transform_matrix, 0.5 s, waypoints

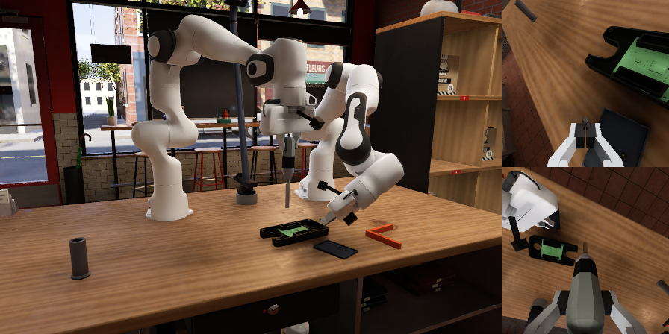R 577 -96 335, 0 -1 -100, 39 -92 1, 33. L 576 38 93, -26 -72 -65, -66 62 -43, 2. Camera 1410 -541 451, -91 36 -18, 37 93 0
right matrix: 0.922 0.387 0.003 0.577 0.387 -0.922 -0.007 -0.096 0.000 0.008 -1.000 0.335; gripper: 0.033
left matrix: -0.708 -0.658 -0.256 0.576 -0.316 0.619 -0.719 0.038 0.632 -0.429 -0.646 0.093; gripper: 0.002

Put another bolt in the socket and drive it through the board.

right matrix: 0.997 0.076 0.002 0.568 0.076 -0.997 0.001 -0.006 0.002 0.000 -1.000 0.327; gripper: 0.000
left matrix: -0.218 -0.921 -0.323 0.575 -0.278 0.376 -0.884 0.033 0.936 -0.102 -0.338 0.102; gripper: 0.000
